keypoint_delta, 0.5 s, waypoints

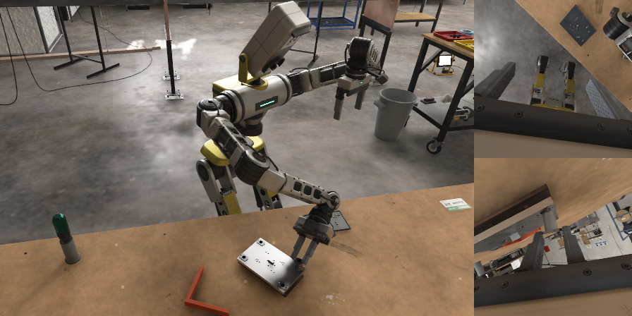R 210 853 713, -49 47 -73, 73 -24 -64, 29. L 382 525 1059, 1 100 -1, -76 0 -65, 110. Base. Camera 925, 1 57 82, 100 -2 0

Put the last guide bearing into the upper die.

R499504500521493482479508520 L500500500 B500500500
